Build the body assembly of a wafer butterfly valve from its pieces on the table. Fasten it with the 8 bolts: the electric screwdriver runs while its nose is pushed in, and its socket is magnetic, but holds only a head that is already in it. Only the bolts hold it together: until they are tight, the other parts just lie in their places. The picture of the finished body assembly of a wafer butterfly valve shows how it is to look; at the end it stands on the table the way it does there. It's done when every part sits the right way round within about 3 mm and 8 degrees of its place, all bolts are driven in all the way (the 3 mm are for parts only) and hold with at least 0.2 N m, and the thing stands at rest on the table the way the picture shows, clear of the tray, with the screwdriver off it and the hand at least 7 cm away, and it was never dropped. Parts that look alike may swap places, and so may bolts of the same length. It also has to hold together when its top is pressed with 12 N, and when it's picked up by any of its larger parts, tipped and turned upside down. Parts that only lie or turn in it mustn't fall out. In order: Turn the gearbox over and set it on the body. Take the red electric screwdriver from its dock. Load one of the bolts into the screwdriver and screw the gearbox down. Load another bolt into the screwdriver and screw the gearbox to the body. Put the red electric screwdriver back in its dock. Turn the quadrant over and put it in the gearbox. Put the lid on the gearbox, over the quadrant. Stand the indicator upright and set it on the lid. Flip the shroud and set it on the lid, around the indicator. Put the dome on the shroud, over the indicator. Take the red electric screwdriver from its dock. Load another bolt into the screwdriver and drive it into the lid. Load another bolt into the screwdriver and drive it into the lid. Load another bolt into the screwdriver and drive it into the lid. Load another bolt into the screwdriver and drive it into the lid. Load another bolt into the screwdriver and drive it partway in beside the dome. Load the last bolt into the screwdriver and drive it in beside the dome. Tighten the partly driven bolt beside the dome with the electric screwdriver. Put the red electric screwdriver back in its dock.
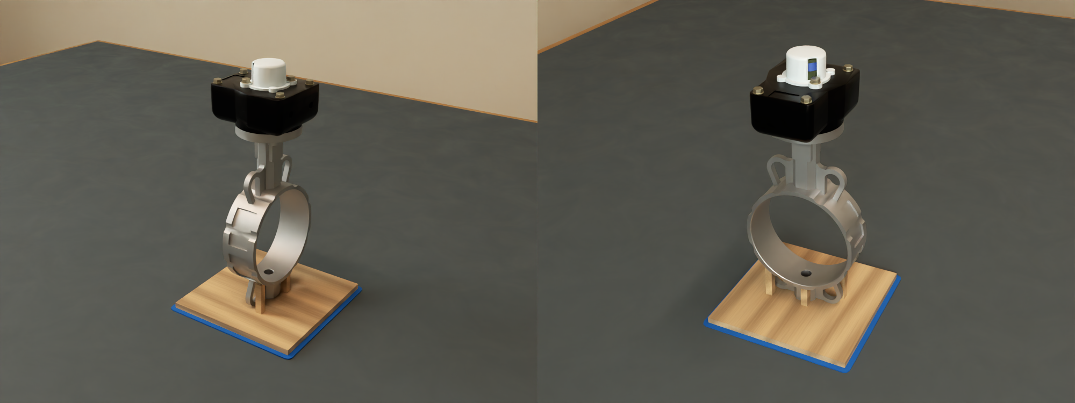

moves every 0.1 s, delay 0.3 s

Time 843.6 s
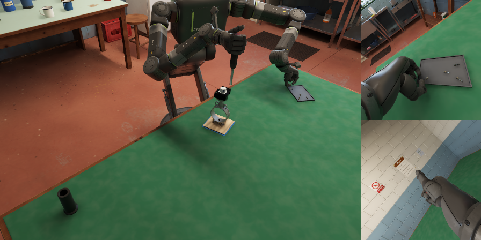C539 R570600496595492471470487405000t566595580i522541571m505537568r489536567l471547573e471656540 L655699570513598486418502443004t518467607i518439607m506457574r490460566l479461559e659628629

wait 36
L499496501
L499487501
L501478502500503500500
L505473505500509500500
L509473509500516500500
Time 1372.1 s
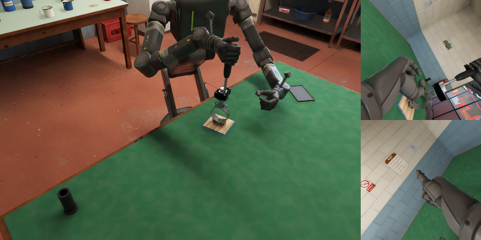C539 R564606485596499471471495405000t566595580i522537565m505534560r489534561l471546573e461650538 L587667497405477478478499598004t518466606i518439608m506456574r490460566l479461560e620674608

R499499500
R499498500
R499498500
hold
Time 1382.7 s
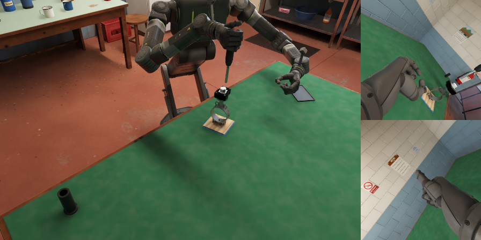C539 R564592485596499471471495404000t566595580i522537565m505534560r488533561l471546573e463641534 L611660509405514472471496596004t518466606i518439608m506456574r490460566l479461560e646657624

L519480519502486478500
L518480520500486478500
L518480520498485479500
L518481519497485479500
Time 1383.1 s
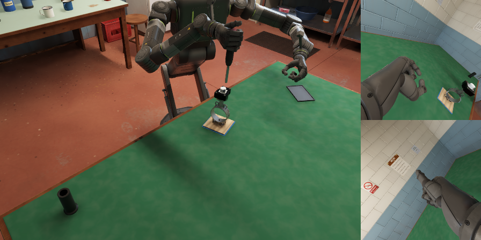C539 R564592485596499471471495404000t566595580i522537565m505534560r488533561l471546573e463641534 L622653517422547458454502589004t518466606i518439608m506456574r490460566l479461560e658637635

L519481518495485479500
L520481518493485480500
L519481519491486481500
L518481519490488482500
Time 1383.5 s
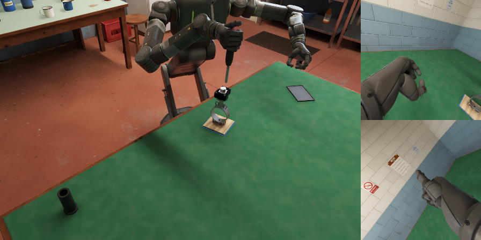C539 R564592485596499471471495404000t566595580i522537565m505534560r488533561l471546573e464641534 L631646524449565444440520577004t518466606i518439608m506456574r490460566l479461560e661627645

L518482518490490483500
L517484517491493486500
L515487514492495489500
L512489511493496492500
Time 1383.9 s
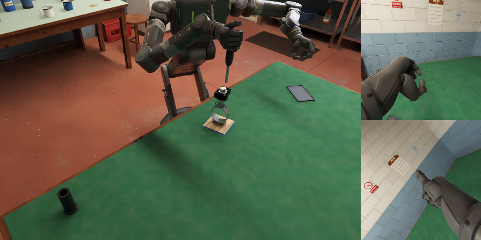C539 R564592485596499471471495404000t566595580i522537565m505534560r488533561l471546573e464641534 L640639531479567429435545561004t518466606i518439608m506456574r490460566l479461560e661624654

L509492509495497494500
L505494506497498496500
hold
hold
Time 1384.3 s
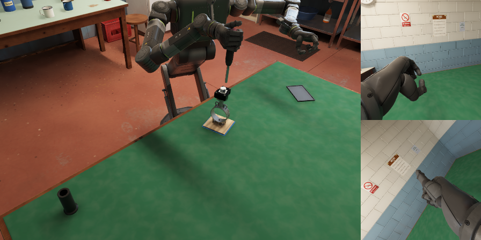C539 R564592485596499471471495404000t566595580i522537565m505534560r488533561l471546573e464641534 L647634536494561421438560551004t518466606i518439608m506456574r490460566l479461560e661620661

L499499501
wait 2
B501498500
B503494500
B505488500
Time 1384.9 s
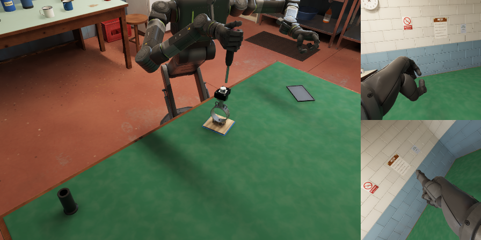C539 R564592485596499471471495404000t566595580i522537565m505534560r488533561l471546573e464641534 L648633537496560420439563549004t518466606i518439608m506456574r490460566l479461560e661619663

B508481500
B511474500
B514468500
R498499500 B516463500
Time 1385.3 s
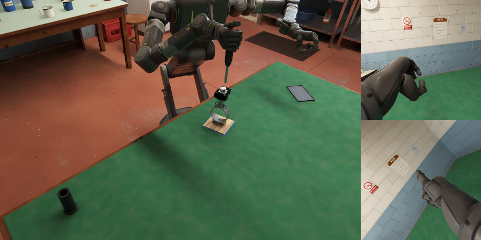C539 R562591484596499471471494404000t566595580i522537565m505534560r488533561l471546573e461641532 L647633536496560420439562549004t518466606i518439608m506456574r490460566l479461560e658619661

B518459500
B521454500
B523449500
B524445500
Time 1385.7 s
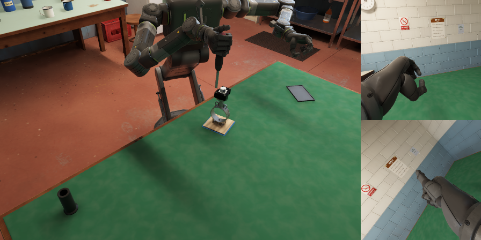C539 R551592474596499471471495405000t566595580i522537565m505534560r488533561l471546573e450641523 L635633526496560420440563549004t518466606i518439608m506456574r490460566l479461560e648619651

B525441500
B526439500
B528437500
B529435500
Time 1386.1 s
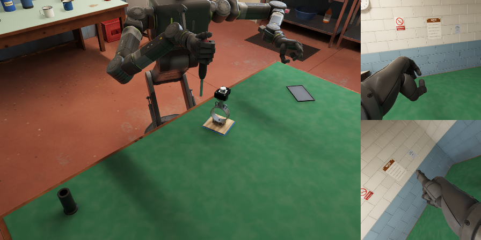C539 R534592458596499471471495404000t566595580i522537565m505534560r488533561l471546573e433641506 L618633510496560420439562549004t518466606i518439608m506456574r490460566l479461560e630619635

B529433500
B529433500
B529433500
B529434500
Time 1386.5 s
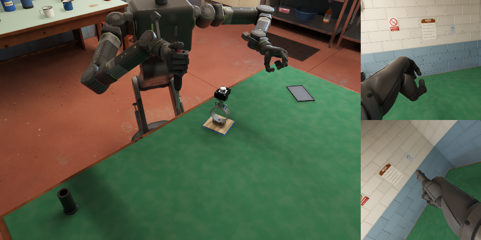C539 R512591438596499471471495404000t566595580i522537565m505534560r488533561l471546573e411641486 L596633490496560420439563549004t518466606i518439608m506456574r490460566l479461560e608619615

B528435500
B528437500
B527439500
B525444500
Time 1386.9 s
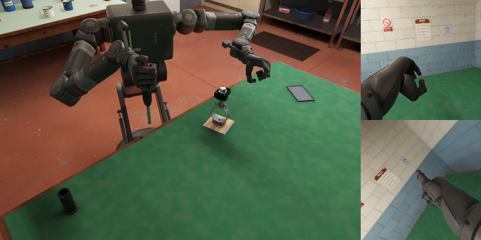C539 R488592417596499471471495404000t566595580i522537565m505534560r488533561l471546573e388641465 L572633469496560420439563549004t518466606i518439608m506456574r490460566l479461560e585619594

B523447500
B521451500
B520455500
B517461500
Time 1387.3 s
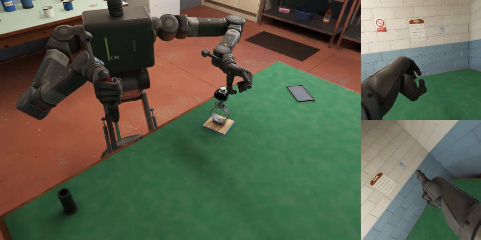C539 R469592399596499471471495404000t566595580i522537565m505534560r488533561l471546573e367641446 L553633451497560420440562549004t518466606i518439608m506456574r490460566l479461560e564619575

B515466500
B512472500
B510478500
B507484500
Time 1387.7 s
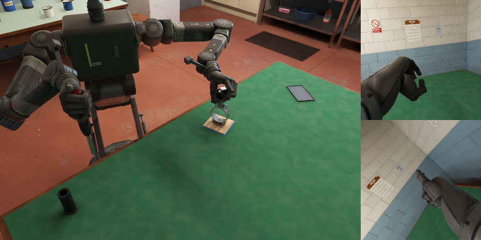C539 R451592383596499471471495404000t566595580i522537565m505534560r488533561l471546573e351641432 L535633435497560420440563549004t518466606i518439608m506456574r490460566l479461560e548619560

B504490500
hold
hold
hold
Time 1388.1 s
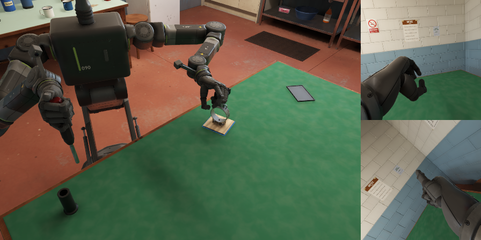C539 R443592375596499471471495404000t566595580i522537565m505534560r488533561l471546573e343641424 L527633427497560420440563549004t518466606i518439608m506456574r490460566l479461560e540619553

hold
hold
hold
hold
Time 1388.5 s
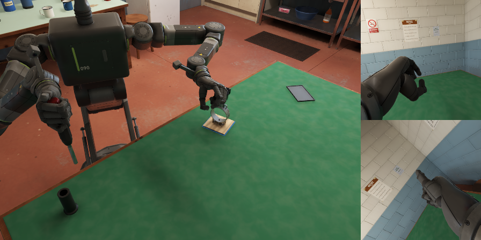C539 R442591375596499471471494404000t566595580i522537565m505534560r488533561l471546573e342641424 L527633427497560420439563549004t518466606i518439608m506456574r490460566l479461560e539619552

hold
hold
hold
hold
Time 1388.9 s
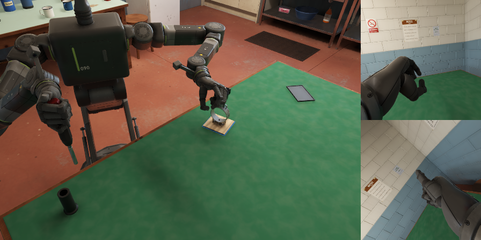C539 R442592375596499471471495404000t566595580i522537565m505534560r488533561l471546573e342641424 L526633427496560420439562549004t518466606i518439608m506456574r490460566l479461560e539619552

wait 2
R497493501
R495487502
R484485503
R472488504
R462500504499500500500e465502509
R459514505
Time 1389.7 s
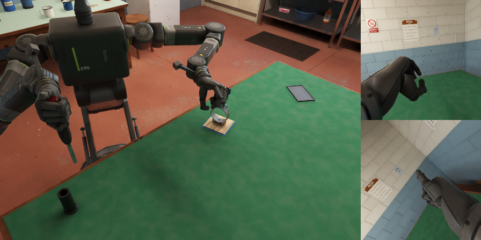C539 R442590375596499471471495404000t566595580i522537565m505534560r488533561l471546573e342640423 L527633427496560420439562549004t518466606i518439608m506456574r490460566l479461560e539619552

R467530504499500500500e462519520
R478540504
R489547503e481528521
R495546502
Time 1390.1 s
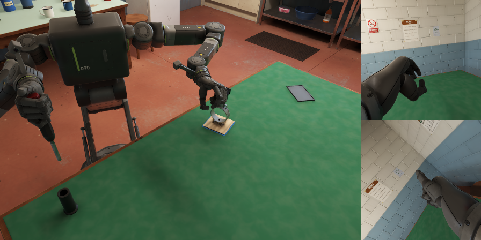C539 R431589376596498471471494405000t566595580i522537565m505534560r488533561l471546573e330641426 L526633427496560420439563549004t518466606i518439608m506456574r490460566l479461560e539619552

R498543501e492525519
R498537501
R498532501e496517515
R499527501
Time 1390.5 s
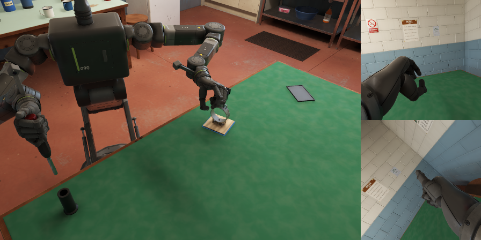C539 R423608377596498471471494405000t566595580i522537565m505534560r488533561l471546573e321652435 L526633427496560420439562549004t518466606i518439608m506456574r490460566l479461560e539619552

R499518501
R499510501e499505505
R499505501
R499504501
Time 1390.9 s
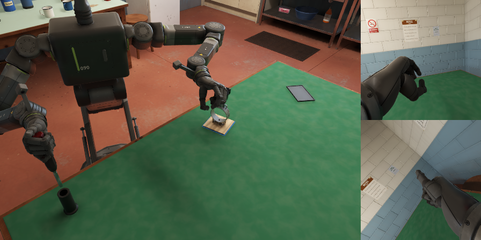C539 R422622377596498471471493405000t566595580i522537565m505534560r488533561l471546573e319660442 L526633427496560420439563549004t518466606i518439608m506456574r490460566l479461560e539619552

hold
hold
hold
hold
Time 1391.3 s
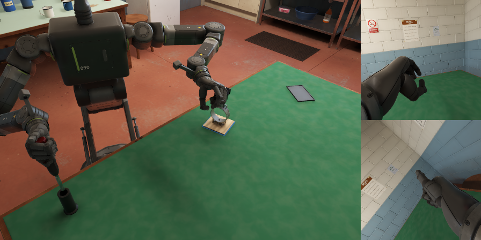C539 R422626377596498471471494405000t566595580i522537565m505534560r488533561l471546573e319662444 L526633427496560420439563549004t518466606i518439608m506456574r490460566l479461560e539619552

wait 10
R499501500
R498507499e498503503
R498515499e498507506
R498523499
R498527500e501514513
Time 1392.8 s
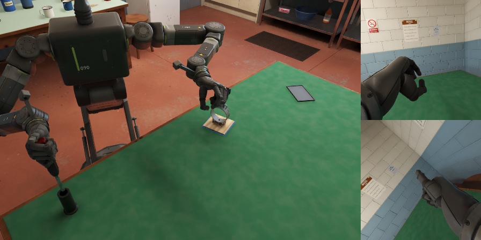C539 R422627377596498471471493405000t566595580i522537565m505534560r488533561l471546573e319662444 L526633427496560420439563549004t518466606i518439608m506456574r490460566l479461560e539619552

R498529500e501515515
R499528501
R499526501e504514514
R499522500e503512512
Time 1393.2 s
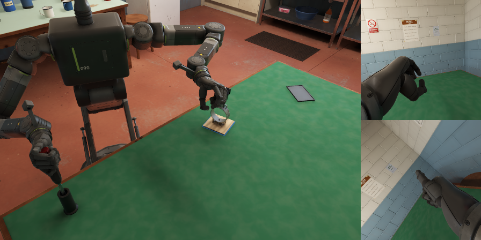C539 R422636377596498471471494405000t566595580i522537565m505534560r488533561l471546573e319667448 L526633427496560420439562549004t518466606i518439608m506456574r490460566l479461560e539619552

R499517500e502509509
R499513501e502506507
R499506501
hold
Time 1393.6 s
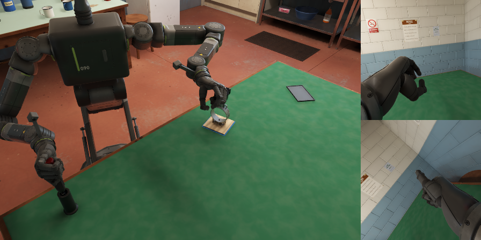C539 R422647376596498471471493405000t566595580i522537565m505534560r488533561l471546573e321673454 L526633427496560420439562549004t518466606i518439608m506456574r490460566l479461560e539619552

hold
R499499500
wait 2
R499500500
R499502500
R499502500e500501501
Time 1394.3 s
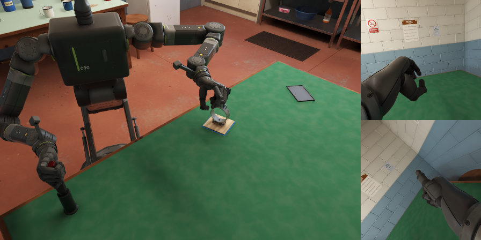C539 R422650377596498471471494405000t566595580i522537565m505534560r488533561l471546573e321675456 L526633427496560420439563549004t518466606i518439608m506456574r490460566l479461560e539619552

R499502501e500501501
R499502501e500500500
hold
R499502500
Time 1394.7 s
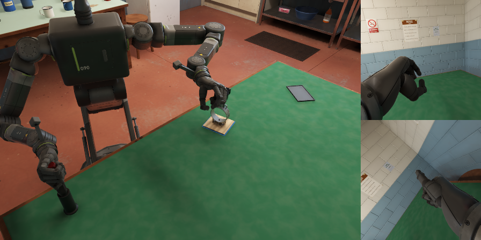C539 R422651376596497471471494405000t566595580i522537565m505534560r488533561l471546573e322676456 L526633427496560420439562549004t518466606i518439608m506456574r490460566l479461560e539619552

R499502501
R499499500
hold
R498498500
hold
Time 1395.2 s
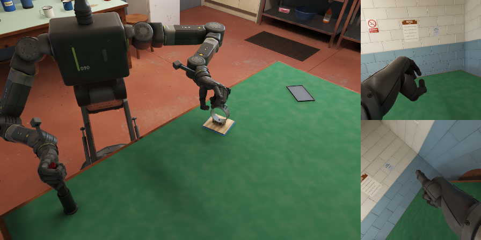C539 R422651377596498471471493405000t567595580i522537565m505534560r488533561l471546573e322676457 L526633427496560420439563549004t518466606i518439608m506456574r490460566l479461560e539619552

hold
hold
Rm500502496
R499499501499500500500i500502502m500503503r500502503l500501501
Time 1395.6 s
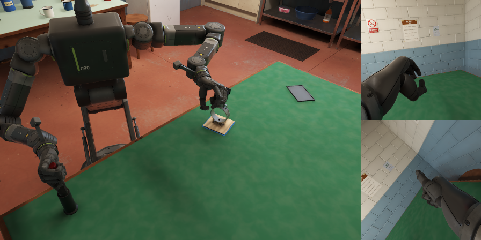C539 R422651376596498471471494405000t566595580i522537565m505534560r488533561l471546573e322676457 L527633427496560420439562549004t518466606i518439608m506456574r490460566l479461560e539619552

Ri499512522m500511527r500511524l500505507
Ri500532536m500535546r499532538l498519516
Ri502540533m500543543r499537536l498517514
Ri502530516m500540524r498531519
Ri500514506m500522507r499516507l498508503
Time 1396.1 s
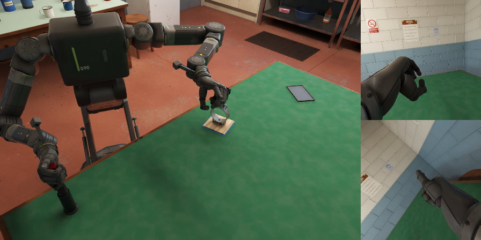C539 R422651377596497471470493405000t565595580i521542578m505538576r489538575l471549578e322677457 L526633427496560420439563549004t518466606i518439608m506456574r490460566l479461560e539619552

Ri500506502m500510502r499510503l499505502
hold
Rr500503501
hold
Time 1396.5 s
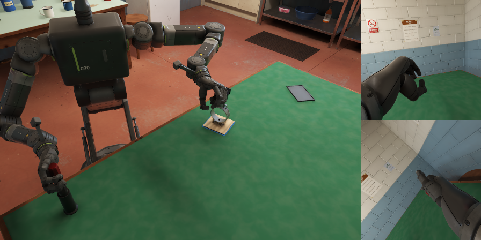C539 R422651377596497471471493405000t564596580i523577604m505582611r487574604l469566590e322676457 L526633427496560420439563549004t518466606i518439608m506456574r490460566l479461560e539619552

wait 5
Ri500501500
Rt501499500i501508504m500503501r500501500
Rt502497502i504529508m500519508r499509505l499503502
Rt504495504i508550500m500547505r496533509l496517507
Rt504493506i509552486m501557494r493555499l489537505
Ri507534482m501548481r492556484l486543496
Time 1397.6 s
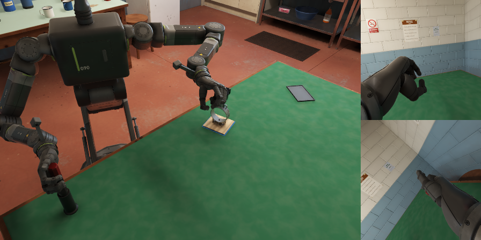C539 R422651377596497471471493405000t564596580i523580605m505584611r487578606l468568591e322676457 L526633427496560420439563549004t518466606i518439608m506456574r490460566l479461560e539619552

Rm501525483r494536479l487535486
Ri502505495m500511490l493518486
Ri501503497m500506494r499504495l497508490
hold
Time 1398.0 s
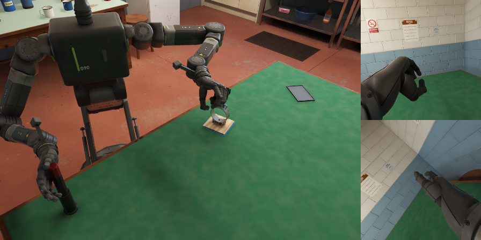C539 R422651377596497471471493405032t568590585i532636603m505638614r481623612l461596599e322676457 L526633427496560420439563549004t518466606i518439608m506456574r490460566l479461560e539619552

R497500500i500501499
R490499498
R481499497
R472499498
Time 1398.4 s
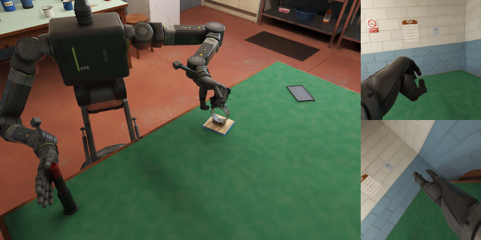C539 R422651377596497471471493405048t569588586i534645594m506657598r477647595l451621586e322676457 L526633427496560420439563549004t518466606i518439608m506456574r490460566l479461560e539619552

R465499500
R462499504
R462499507500500500500
R465500509
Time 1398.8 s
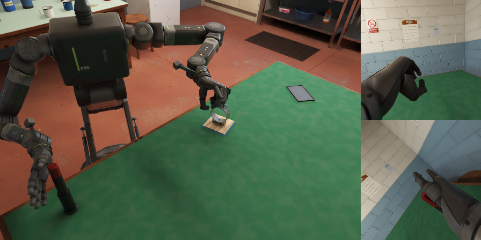C539 R417651376596497471471493405048t569588586i534646593m506657598r477648594l451621585e317675459 L527633427496560420439563549004t518466606i518439608m506456574r490460566l479461560e539619552

R470500510
R476500509
R482500506
R490500503
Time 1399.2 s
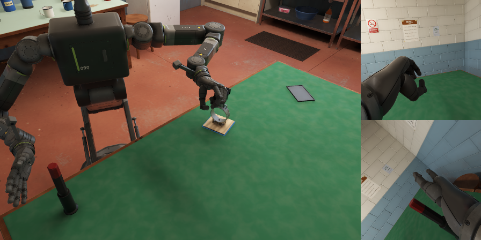C539 R401651378596498470470493405048t569588586i534646593m506657598r477648594l451621585e305671466 L526633427496560420440563549004t518466606i518439608m506456574r490460566l479461560e539619552

hold
hold
hold
hold
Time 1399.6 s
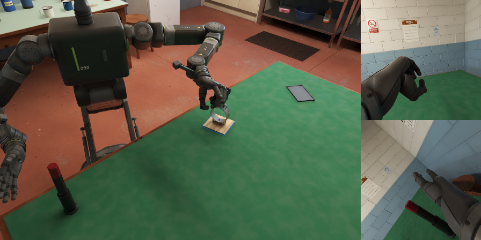C539 R393652381596498471470493405048t569588586i534646593m506657598r477648594l451621585e300669471 L526633427496560420440563549004t518466606i518439608m506456574r490460566l479461560e539619552

R500499500
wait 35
L497496498
L492490494
L486482489
L482476484
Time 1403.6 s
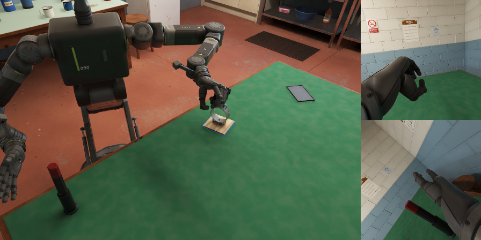C539 R393651381596497471470493405048t569588586i534646593m506657598r477648594l451621585e300669471 L526633427497560420439563549004t518466606i518439608m506456574r490460566l479461560e539619552

L481475483
L483477484
L486481488
L489485491
